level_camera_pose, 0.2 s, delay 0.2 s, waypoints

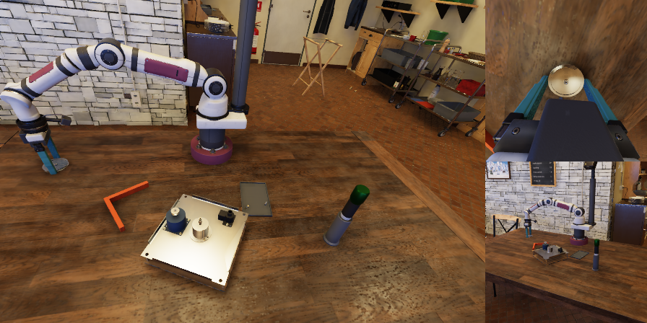R -591 557 596, 0 100 0, -42 0 91, 72. Camera 1329, 7 62 78, 99 -11 0
R352639399500600500458500591072

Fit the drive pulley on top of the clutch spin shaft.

R353635398499600499458500591062
